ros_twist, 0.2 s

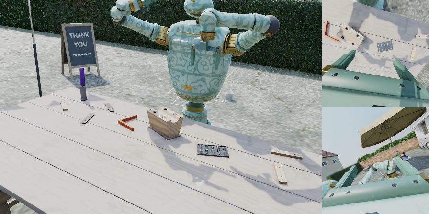R 460 -42 686, -11 95 30, 96 18 -22, 110. L 457 214 396, 0 0 -100, 0 100 0, 110. Base. Camera 1663 689 692, -80 -47 -38, -52 86 4

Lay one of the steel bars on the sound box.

right_twist: {linear: {x: 0.212, y: -0.134, z: 0.064}, angular: {x: 0.72, y: 1.88, z: -0.25}}
right_gripper: {position: 0.110}
left_twist: {linear: {x: 0.000, y: 0.000, z: 0.000}, angular: {x: 0.00, y: 0.00, z: 0.00}}
left_gripper: {position: 0.110}
cmd_vel: {linear: {x: 0.000, y: 0.000}, angular: {z: 0.00}}
